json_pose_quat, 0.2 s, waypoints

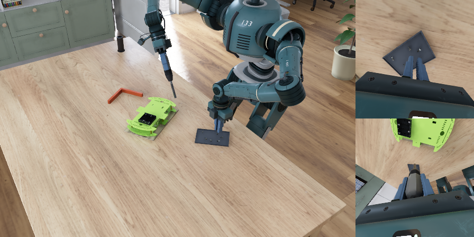R 429 -80 269, -1 48 -88, -57 -72 -38, 31. L 330 180 57, 0 0 -100, -3 100 0, 10. Base. Camera 1107 1067 1017, -43 -67 -61, -84 54 0
{"right": {"position": [0.429, -0.080, 0.269], "rotation": [0.232, -0.925, 0.291, 0.078], "gripper": 0.031}, "left": {"position": [0.330, 0.180, 0.057], "rotation": [0.001, -0.013, 1.000, 0.000], "gripper": 0.010}, "base": [0.000, 0.000, 0.000]}

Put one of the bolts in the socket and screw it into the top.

{"right": {"position": [0.429, -0.058, 0.269], "rotation": [0.244, -0.914, 0.314, 0.086], "gripper": 0.000}, "left": {"position": [0.328, 0.182, 0.055], "rotation": [0.001, 0.148, 0.989, 0.000]}}
